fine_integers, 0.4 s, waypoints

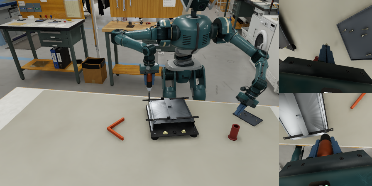R 369 -358 220, -1 1 -100, 0 -100 -1, 34. L 536 162 60, 7 -44 -90, 29 87 -40, 2. Base. Camera 1438 -528 822, -84 9 -53, 11 99 -2
36862,-35772,21969,-31312,8,93,3431,53559,16246,6038,4011,29056,-6569,186,0,0,0

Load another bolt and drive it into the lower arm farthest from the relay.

36827,-35869,21458,-31328,9,156,0,54270,11966,7307,-5111,29786,-10729,0,-2,-1,-6
